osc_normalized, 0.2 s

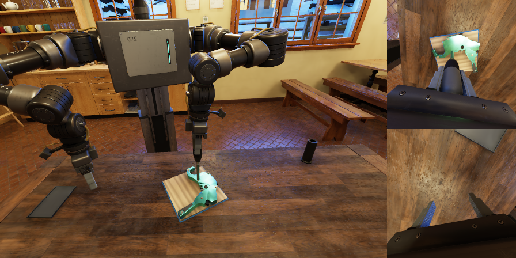R 390 -299 142, 0 -1 -100, -97 -26 0, 80. L 435 83 194, -2 -10 -99, 97 -26 1, 35. Base. Camera 938 -85 572, -83 26 -49, 33 94 -5

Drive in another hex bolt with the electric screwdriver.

[0.000, 0.000, 0.000, 0.000, 0.000, 0.000, -0.46, -0.078, -0.033, 0.084, 0.016, 0.003, 0.000, 1.00, 0.000, 0.000, 0.000]
